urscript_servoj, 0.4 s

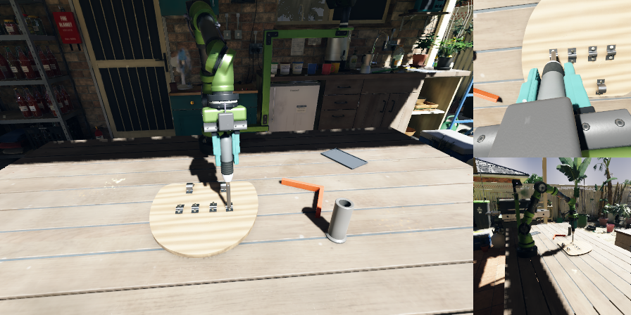R joints 17 19 26 99 -28 64 -10, 443 34 175, 17 1 -99, 9 -100 0, 32. Camera 906 29 422, -88 5 -47, 7 100 -2
servoj([0.2972, 0.3305, 0.4531, 1.7314, -0.4827, 1.1162, -0.1691])
rq_move(168)

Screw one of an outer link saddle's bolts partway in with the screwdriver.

servoj([0.2998, 0.3377, 0.4527, 1.7368, -0.4764, 1.1005, -0.1668])
rq_move(254)
